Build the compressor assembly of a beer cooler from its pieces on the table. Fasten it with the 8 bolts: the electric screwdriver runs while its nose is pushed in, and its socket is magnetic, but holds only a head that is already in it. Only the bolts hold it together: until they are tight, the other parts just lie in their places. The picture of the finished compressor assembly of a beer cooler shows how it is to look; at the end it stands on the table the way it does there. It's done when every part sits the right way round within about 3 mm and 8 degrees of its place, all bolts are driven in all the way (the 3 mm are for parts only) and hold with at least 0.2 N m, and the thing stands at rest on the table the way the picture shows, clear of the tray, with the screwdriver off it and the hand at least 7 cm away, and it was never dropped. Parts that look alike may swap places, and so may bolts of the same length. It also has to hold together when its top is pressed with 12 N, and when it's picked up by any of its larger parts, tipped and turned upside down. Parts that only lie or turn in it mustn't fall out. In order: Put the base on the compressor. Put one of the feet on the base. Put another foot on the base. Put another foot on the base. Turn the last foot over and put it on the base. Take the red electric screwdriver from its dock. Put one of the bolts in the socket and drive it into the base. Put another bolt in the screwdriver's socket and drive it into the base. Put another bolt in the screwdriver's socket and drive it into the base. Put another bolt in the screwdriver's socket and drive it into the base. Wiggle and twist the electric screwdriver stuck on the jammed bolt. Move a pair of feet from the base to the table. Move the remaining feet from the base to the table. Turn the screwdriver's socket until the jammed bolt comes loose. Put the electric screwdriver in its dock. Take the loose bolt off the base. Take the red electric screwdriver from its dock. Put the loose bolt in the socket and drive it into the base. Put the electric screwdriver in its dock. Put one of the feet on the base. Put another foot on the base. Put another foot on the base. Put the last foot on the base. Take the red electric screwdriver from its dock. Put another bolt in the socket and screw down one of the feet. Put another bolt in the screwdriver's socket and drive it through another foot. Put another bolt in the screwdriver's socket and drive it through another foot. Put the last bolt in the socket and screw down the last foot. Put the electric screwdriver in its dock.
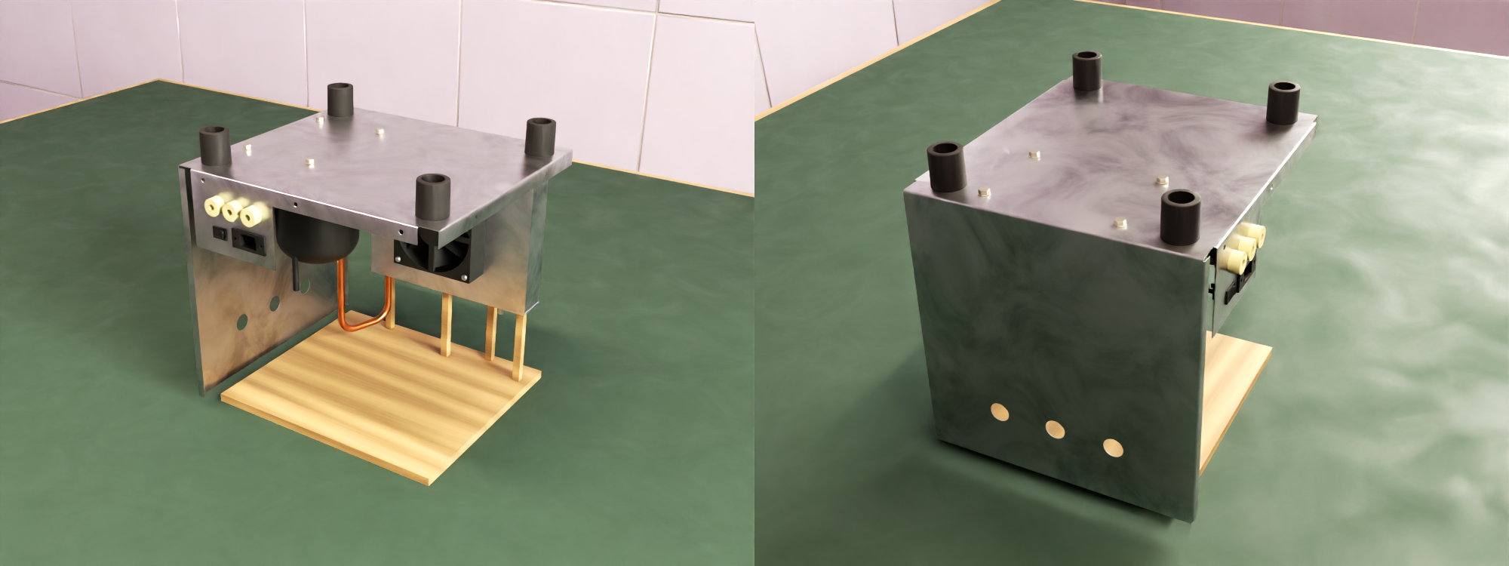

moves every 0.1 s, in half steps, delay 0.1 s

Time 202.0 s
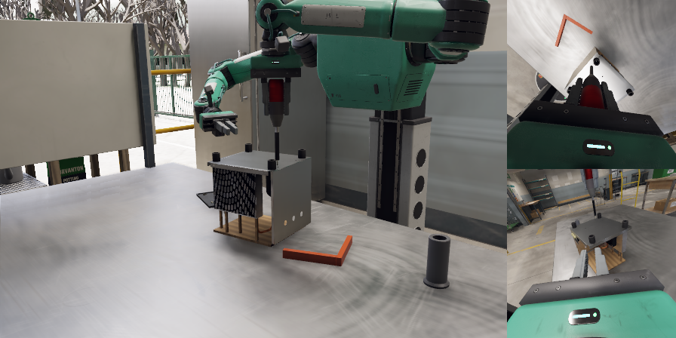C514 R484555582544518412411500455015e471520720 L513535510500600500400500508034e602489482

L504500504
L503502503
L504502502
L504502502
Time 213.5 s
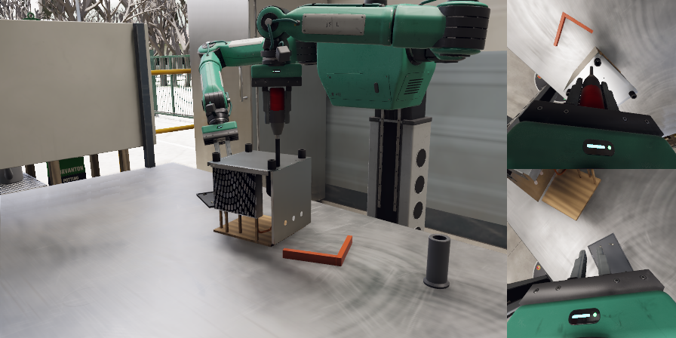C514 R477585596513585448401511494020e461499707 L514540511500600500400500508034e602492481

R492532521534514505500 L503508500
R493534522537514505500
R493534522535512506500
R492532521534512505500 L503506500
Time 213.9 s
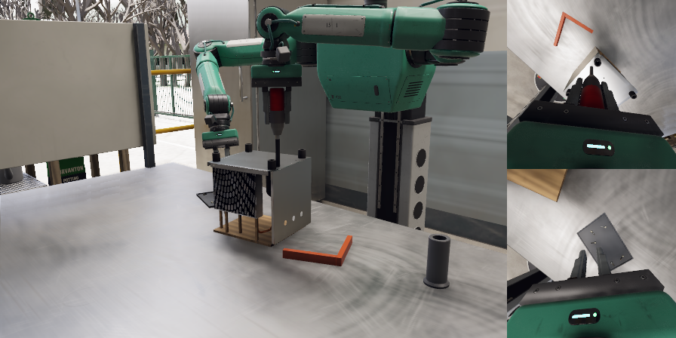C514 R474593601505596474401507508020e457499697 L514540511500600500400500508034e602493481

R495534521531512505500
R496536520529512506500 L503508500
R499538517525510504500
R499540511518506502500
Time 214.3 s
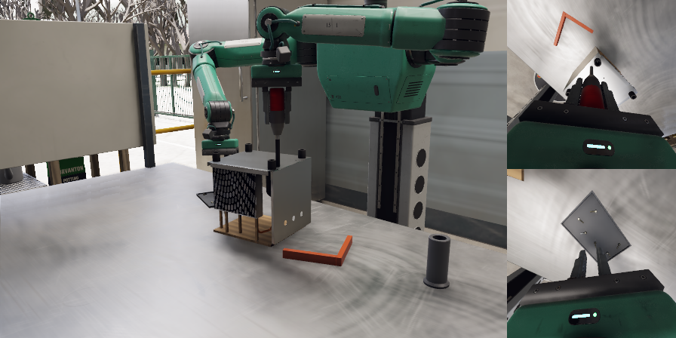C514 R473600604501600492401502516020e455501687 L514540511500600500400500508034e602493481

R500536506511504501500e495512464
R500528503506502500500 L503508500
R500518503
R501510501
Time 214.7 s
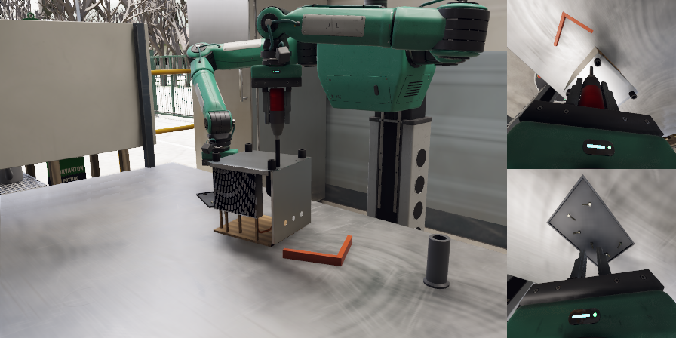C514 R473608606500600500402500519020e454503682 L514540511500600500400500508034e602493481

R500504500
hold
hold
hold
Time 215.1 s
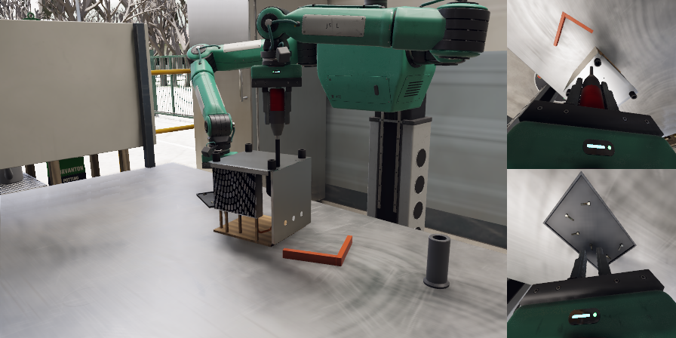C514 R472609606500600500402500519020e454504682 L514540511500600500400500508034e602493481

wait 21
R503498500500498500491
R501500501500496500500
R499504501500494500500
R499510501500494500500
R500512500500494500500
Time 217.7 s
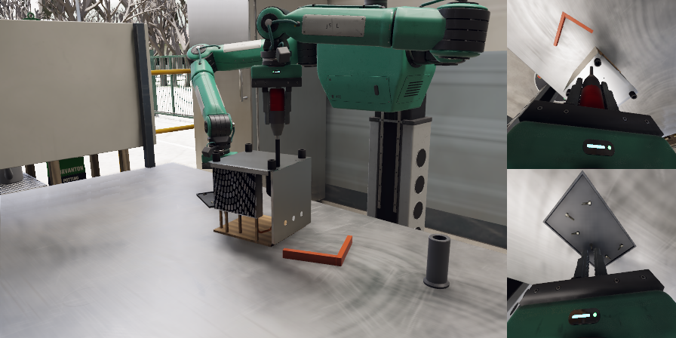C514 R472610606500600500401500516011e454504682 L514540511500600500400500508034e602493481

R501510501
R503506500
R503502500
hold
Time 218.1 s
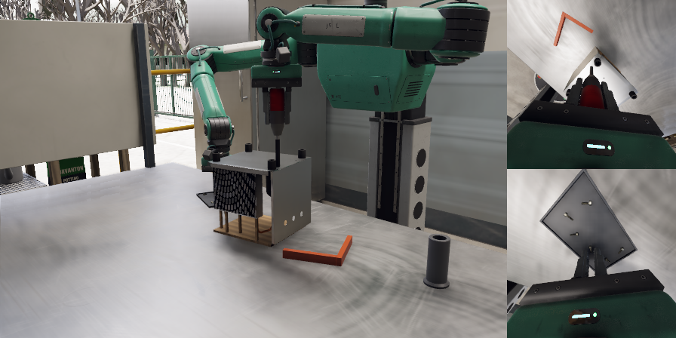C514 R472611606500600500401500514011e454505682 L514540511500600500400500508034e602493481

R503502500500500500489
hold
hold
hold
